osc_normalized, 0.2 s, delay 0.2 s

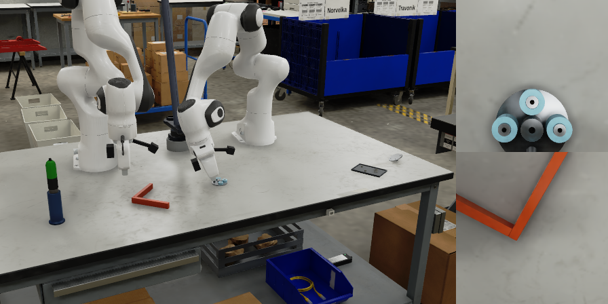R 459 -361 131, 0 0 -100, 96 -28 0, 25. L 410 -31 32, 7 31 -95, 97 -24 0, 17. Camera 1992 -768 749, -84 42 -34, 45 89 1

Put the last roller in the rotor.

[0.000, 0.000, 0.000, 0.000, 0.000, 0.000, 0.37, 0.000, -0.002, -0.015, 0.000, 0.000, 0.000, 1.00]
